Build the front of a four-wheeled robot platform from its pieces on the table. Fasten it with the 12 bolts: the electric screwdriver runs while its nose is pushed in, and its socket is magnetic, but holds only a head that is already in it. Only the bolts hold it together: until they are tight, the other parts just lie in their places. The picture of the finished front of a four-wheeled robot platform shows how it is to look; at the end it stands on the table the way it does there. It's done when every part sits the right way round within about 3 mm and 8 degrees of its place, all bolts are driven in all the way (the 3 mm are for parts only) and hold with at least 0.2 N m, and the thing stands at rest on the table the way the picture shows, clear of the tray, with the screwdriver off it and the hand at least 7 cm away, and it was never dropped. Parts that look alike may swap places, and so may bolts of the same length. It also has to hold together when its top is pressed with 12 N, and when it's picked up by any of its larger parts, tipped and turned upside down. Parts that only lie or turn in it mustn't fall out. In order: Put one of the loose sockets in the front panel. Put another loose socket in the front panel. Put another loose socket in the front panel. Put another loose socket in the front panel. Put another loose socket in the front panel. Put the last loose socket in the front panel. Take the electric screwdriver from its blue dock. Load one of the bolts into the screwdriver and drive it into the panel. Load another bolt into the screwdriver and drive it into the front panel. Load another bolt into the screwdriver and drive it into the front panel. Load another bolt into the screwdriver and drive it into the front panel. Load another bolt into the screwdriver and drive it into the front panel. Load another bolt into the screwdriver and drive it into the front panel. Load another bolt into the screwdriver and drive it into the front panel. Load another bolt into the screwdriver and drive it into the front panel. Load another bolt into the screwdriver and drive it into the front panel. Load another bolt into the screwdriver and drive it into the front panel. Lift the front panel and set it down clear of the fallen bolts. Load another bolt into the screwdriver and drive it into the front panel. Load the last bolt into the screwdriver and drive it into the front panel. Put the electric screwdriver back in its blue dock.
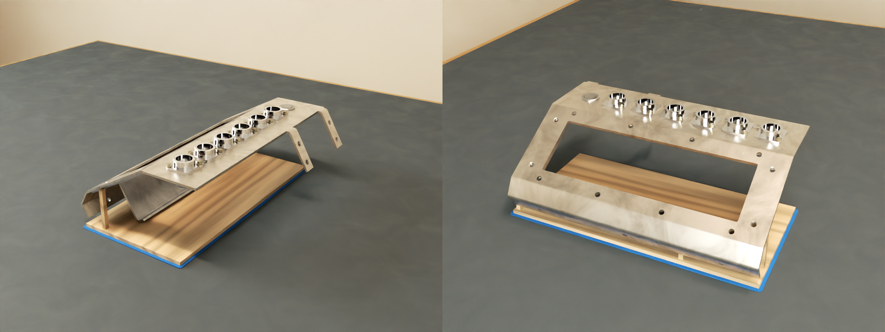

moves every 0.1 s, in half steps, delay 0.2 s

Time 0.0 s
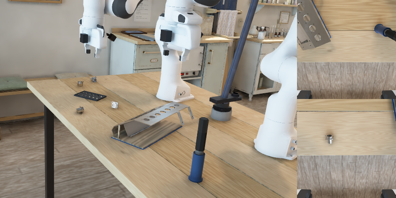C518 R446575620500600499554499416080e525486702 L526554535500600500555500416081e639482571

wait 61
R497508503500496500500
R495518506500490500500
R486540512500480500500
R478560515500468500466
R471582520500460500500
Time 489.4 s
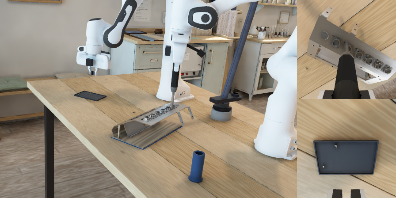C518 R436618701500600499590500457010e517486716 L535577592499600500495500400028e646482575

R479576516500486500500 L485444516
R484584515500490500500 L463442540
R488576508501494501500 L440452562
R496560502 L425462575
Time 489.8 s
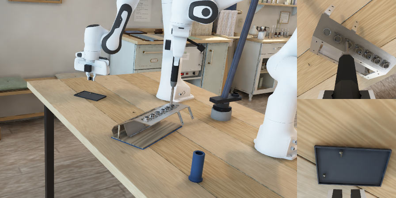C518 R433629703500600500593500464010e506490717 L534570594498600500495500400028e648482575

R499540499 L421464577
R500520500499500501500 L421464577
L421464577
L421462577
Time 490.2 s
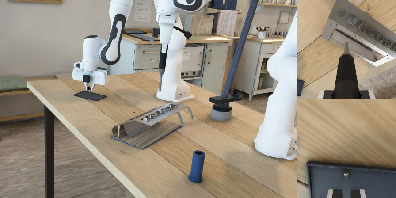C518 R432641704500600501594501466010e494497716 L520561608499600500495500400028e633483575

L421462574
R500500500 L426462571
L435470565
L457490544
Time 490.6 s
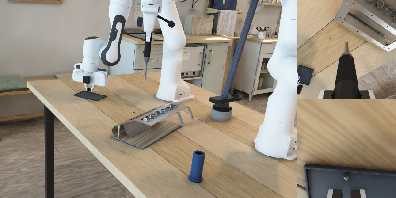C518 R432642704499600500594501466010e494498717 L503553624499600500495499400028e613487577

L481512521
L495514506
hold
hold
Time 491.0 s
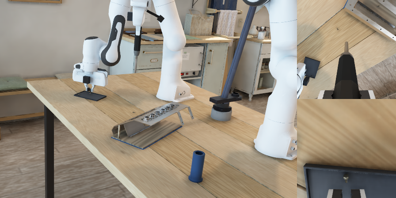C518 R432642704499600500594501466010e494498717 L493551634499600500495500400028e601493579

hold
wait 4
R499506499500498500500
R498510496500496500500
R500510497500496500500
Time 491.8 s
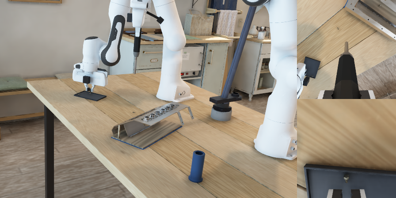C518 R432642704499600500594501466010e494498717 L493551634498600500494500400028e601493579

hold
hold
hold
hold
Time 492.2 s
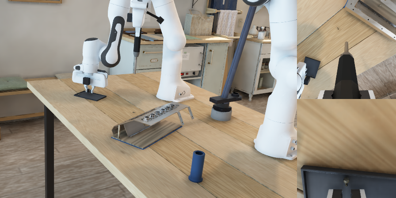C518 R431644704499600500595501468010e492499716 L493551634498600500494500400028e601493579

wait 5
R500502500
R500504500
R500506500
hold
R501504499
R501504499497500500500
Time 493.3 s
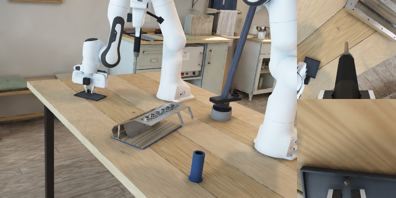C518 R431645704499600500595501468010e491500716 L493551634498600500494500400028e601493579

hold
R499502501500500500500
hold
hold
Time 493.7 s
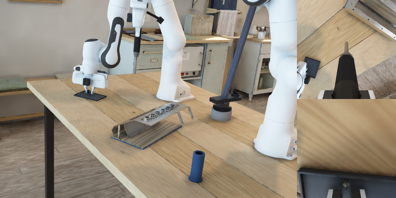C518 R432645703499600499595500468010e491500717 L493551634498600500494500400028e601493579

R500500500
hold
R500502500
hold
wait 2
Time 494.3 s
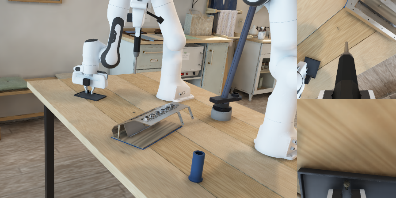C518 R431646704499600499595500469010e491500717 L493551634498600500494500400028e601493579

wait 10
R500502500
hold
hold
hold
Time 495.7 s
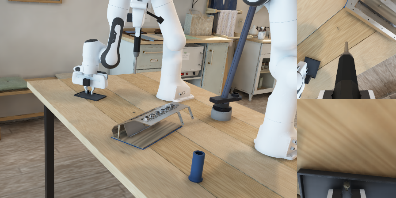C518 R431646704499600500595500469010e490501717 L493551634498600500494500400028e601493579

hold
R500498500500500500490
hold
R500500500
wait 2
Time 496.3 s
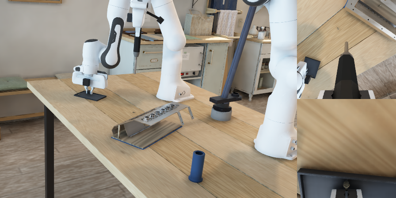C518 R431646703499600499595501469002e491500717 L493551634498600500494500400028e601493579

hold
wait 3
R500500500500500500514
R500500500500500500507
hold
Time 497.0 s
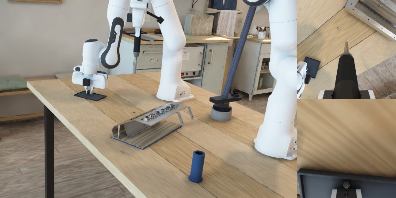C518 R431646703499600500595501469002e491500717 L493551634498600500494500400028e601493579

hold
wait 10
R500502500
hold
hold
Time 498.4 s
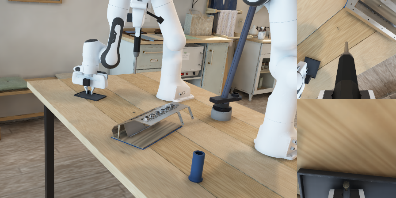C518 R431646703499600500595501469007e491500717 L493551634498600500494500400028e601493579

R500500500
hold
hold
R500500500500500500493
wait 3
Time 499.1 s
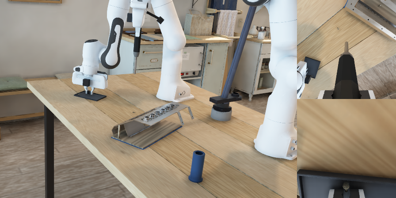C518 R431646704499600500595501469003e490501717 L493551634498600500494500400028e601493579

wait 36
R500494500
R500482500
R505462494497504497500
R515442484493516490500
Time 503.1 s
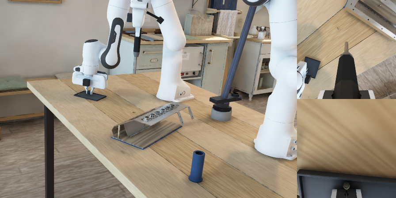C518 R431645703499600500595501469002e492500717 L493551634499600500494500400028e601493579

R527434465488532481500
R546442439482552467500
R560454420478566456500
R564458412479570448500
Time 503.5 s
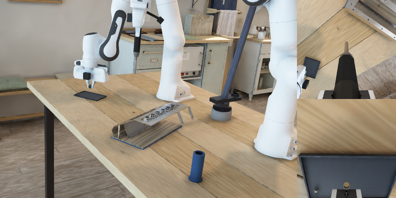C518 R434635700505600494590493457002e500494718 L493551634499600500494500400028e601493579

R564458415484570444500
R564458415489566438500
R566460417493562434500
R569462417497558429500
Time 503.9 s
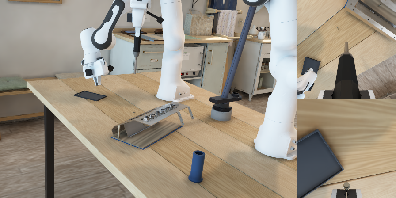C518 R448626683530591472550460424002e507490716 L493551634499600500494500400028e601493579

R570462418501554428500
R572464419504550425500
R572462422508544420500
R572460425511538417500
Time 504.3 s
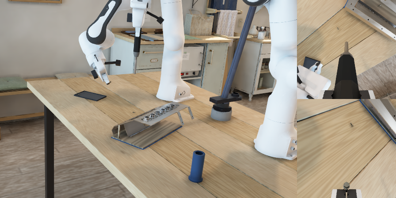C518 R462618666553569452490449415002e507490715 L493551634498600500494500400028e601493579

R571460426514532420500
R568464429512524424500
R565470435509516440500
R561478442504508466500
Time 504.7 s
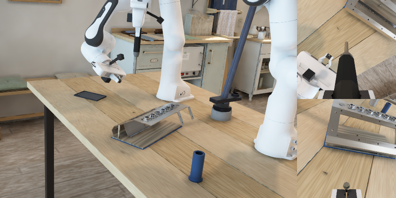C518 R479609648569535437439482423002e503492713 L493551634498600500494500400028e601493579

R553486451502504486500
R540492463
R525496479500500497500
R511498491
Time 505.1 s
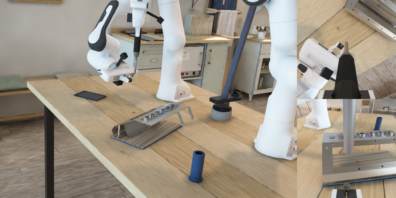C518 R491605636572522434433499426002e505492709 L493551634499600500494500400028e601493579

hold
hold
hold
hold
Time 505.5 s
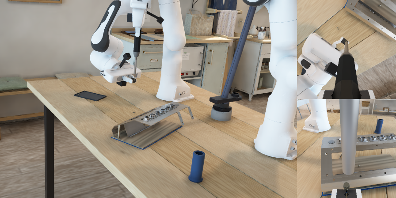C518 R493604634572521434433500426002e505492709 L493551634498600500494500400028e601493579

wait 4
L499502501
L500510503
L500518503
L500520503
L501518501
L500510500
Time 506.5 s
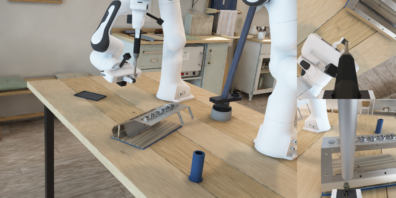C518 R493604634572521434433500426002e505492709 L493554634498600500495500400028e601493579

L500504500
hold
L500500500
hold
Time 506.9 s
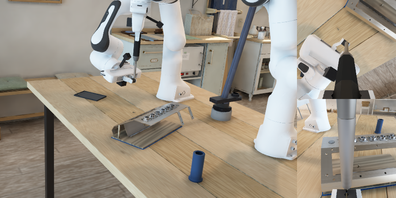C518 R493604634572521434433500426002e505492709 L493557634498600500495500400028e600493579

L500500500
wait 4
L500500500500508500500
L500500500500532500500
L500500500500554500500
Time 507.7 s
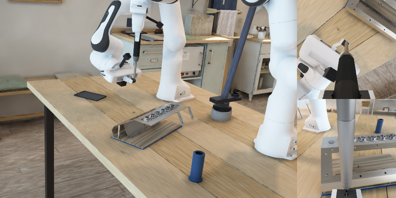C518 R493604634572521434433500426002e505492709 L493557634499600500494500400028e600493579

L499500499500570500500
L500500500500578500500
L500500500499580501500
L500498500499578501500
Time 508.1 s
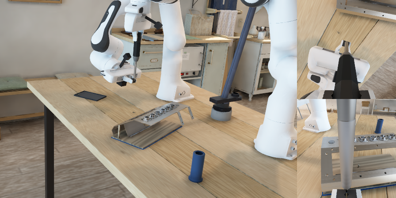C518 R493604634572521434433500426002e505492709 L493557634499600501453500412028e600493579

L500498500500576500500
L500500500500558500500
L500500503499518501500
L499500501500488500500
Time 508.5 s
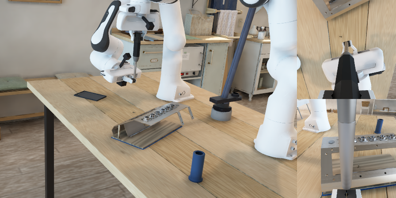C518 R493604634572521434433500426001e505492709 L493557634499600501412500452028e599494577

hold
hold
hold
hold
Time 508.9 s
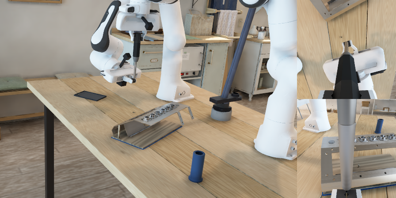C518 R493604634572521434433500426002e505492709 L493557634499600501413500451028e599494577

hold
R500500500500500500514
R500500500500500500508 L500500500
hold
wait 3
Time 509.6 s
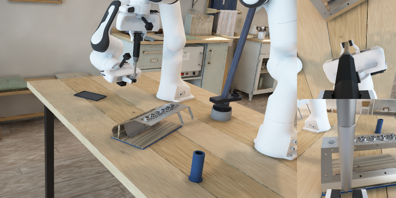C518 R493604634572521434433500426009e505492709 L493557635499600501413500451028e599494577

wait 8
R496500504 L501492499
R486500512 L504482498
R470502524500500503509 L517480491
R452504540503500506500 L541494473
R436510555509498514500 L565508456
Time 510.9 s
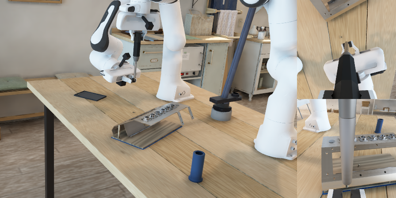C518 R491604636572521434433500426009e504492710 L494555634499600501413500451028e601493577

R426520565515498528500 L577514446
R419530567521496539500 L580516443
R419536567526494543500 L581516441
R418538566527494544500 L580516443
